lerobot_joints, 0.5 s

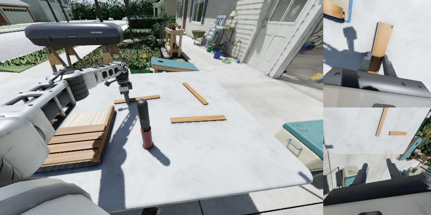R joints 89 62 -55 109 -93 87 -103, 488 -246 302, 55 26 -79, 34 79 50, 52. L joints 81 43 -88 36 -90 82 120, 556 472 15, 0 0 -100, 79 61 0, 32. Torso joints 308. Base. Head 24 40. Camera 117 35 431, 70 31 -64, 41 -91 0
{"right_j1.pos": 89.1, "right_j2.pos": 61.6, "right_j3.pos": -55.2, "right_j4.pos": 109.3, "right_j5.pos": -93.1, "right_j6.pos": 87.4, "right_j7.pos": -103.1, "right_grip.pos": 47, "left_j1.pos": 80.6, "left_j2.pos": 43.5, "left_j3.pos": -88.3, "left_j4.pos": 35.7, "left_j5.pos": -90.2, "left_j6.pos": 81.7, "left_j7.pos": 119.6, "left_grip.pos": 29, "t1.pos": 307.9, "forward.pos": 0.0, "left.pos": 0.0, "turn_left.pos": 0.0, "pan.pos": 24.0, "tilt.pos": 40.0}

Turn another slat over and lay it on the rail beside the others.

{"right_j1.pos": 89.4, "right_j2.pos": 61.4, "right_j3.pos": -55.0, "right_j4.pos": 109.0, "right_j5.pos": -93.1, "right_j6.pos": 87.5, "right_j7.pos": -103.1, "right_grip.pos": 47, "left_j1.pos": 85.4, "left_j2.pos": 45.1, "left_j3.pos": -87.5, "left_j4.pos": 38.5, "left_j5.pos": -91.5, "left_j6.pos": 87.0, "left_j7.pos": 120.8, "left_grip.pos": 0, "t1.pos": 304.7, "forward.pos": -0.2, "left.pos": 0.0, "turn_left.pos": 0.0, "pan.pos": 24.0, "tilt.pos": 40.0}
